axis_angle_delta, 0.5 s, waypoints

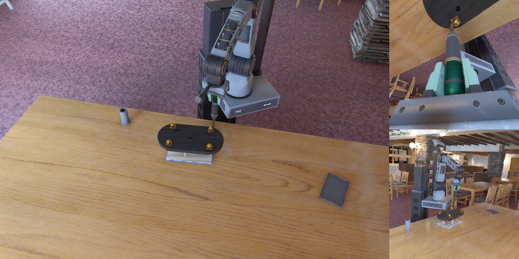R 296 -235 315, -14 15 -98, -76 -65 1, 30. Base. Camera 1112 -624 1088, -64 23 -73, 33 94 1

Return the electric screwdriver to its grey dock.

position: 0.1 -0.1 0.7; gripper: 0.0
